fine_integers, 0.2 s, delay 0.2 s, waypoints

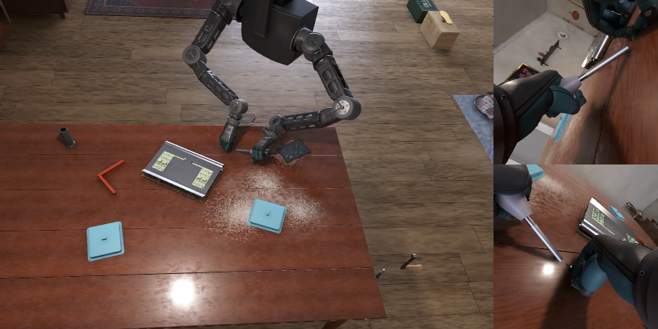R 464 135 -5, 0 0 -100, 98 21 1, 0, tips 18 40 106, 20 51 107, 7 44 66, -10 41 59. L 461 314 24, 55 39 -73, -83 22 -51, 0, tips 36 -63 103, 20 -35 72, 5 -34 71, -9 -31 65. Base. Camera 1365 851 1419, -50 -33 -80, -64 77 8
46353,13544,-494,19743,24423,93,0,1776,3992,10587,1967,5108,10680,666,4361,6644,-967,4130,5926,46148,31404,2361,-16044,17832,-1100,0,3604,-6273,10309,1950,-3469,7171,544,-3359,7098,-895,-3055,6528,0,0,0

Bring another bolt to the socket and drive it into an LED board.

46255,13121,227,19743,24442,64,0,1830,4229,10478,2005,4826,10573,663,4361,6632,-965,4133,5917,45741,32821,3566,-16086,17841,-1023,0,3480,-6429,10195,2091,-4462,5719,644,-4559,5798,-1007,-4271,5175,1,-7,-5
